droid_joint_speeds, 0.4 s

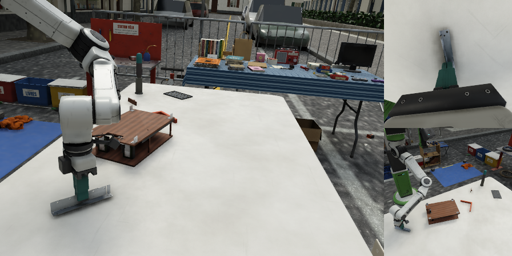R joints -28 56 105 86 -56 -75 67, 707 -189 792, 0 0 -100, 72 -69 0, 0. Torso joints 532. Base. Camera 1040 -853 1266, -8 93 -36, 99 12 7

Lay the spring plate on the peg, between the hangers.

[-0.11, 0.10, -0.06, 0.24, -0.06, -0.16, -0.37, 1.00, -0.001, 0.000, 0.000, 0.000]
